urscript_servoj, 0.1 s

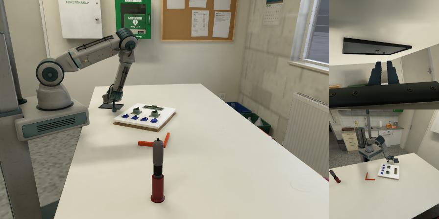R joints 19 65 31 125 115 36 -18, 469 255 48, 23 84 -49, -97 26 0, 12. Torso joints 546. Base. Camera -253 -1186 569, 60 72 -34, 77 -64 2
servoj([0.3231, 1.1264, 0.5353, 2.1790, 2.0045, 0.6306, -0.3220])
rq_move(227)
set_torso([0.546])
set_base([0.000, 0.000, 0.0000])

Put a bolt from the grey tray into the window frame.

servoj([0.3162, 1.1345, 0.5297, 2.1820, 2.0344, 0.6467, -0.3523])
